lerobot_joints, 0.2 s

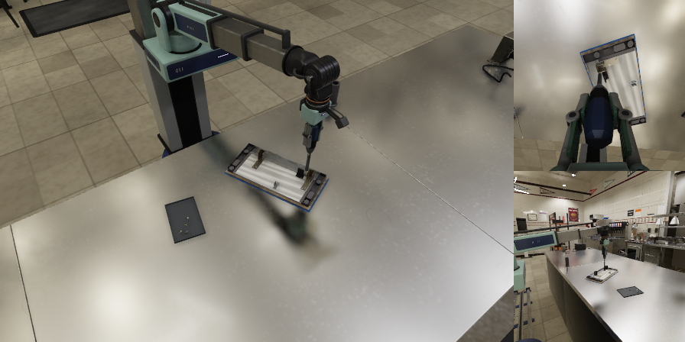R joints -6 98 154 154 0 -97 -5, 809 79 943, 1 0 -100, 19 -98 0, 30. Torso joints 580. Base. Camera 1359 -471 1647, -56 36 -74, 55 84 -1
{"j1.pos": -5.9, "j2.pos": 97.6, "j3.pos": 154.1, "j4.pos": 154.1, "j5.pos": 0.2, "j6.pos": -97.3, "j7.pos": -5.1, "grip.pos": 31, "t1.pos": 580.0, "forward.pos": 0.0, "left.pos": 0.0, "turn_left.pos": 0.0}

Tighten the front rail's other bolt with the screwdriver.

{"j1.pos": -5.8, "j2.pos": 96.6, "j3.pos": 153.4, "j4.pos": 153.4, "j5.pos": 0.2, "j6.pos": -96.3, "j7.pos": -5.2, "grip.pos": 1, "t1.pos": 580.1, "forward.pos": 0.0, "left.pos": 0.0, "turn_left.pos": 0.0}
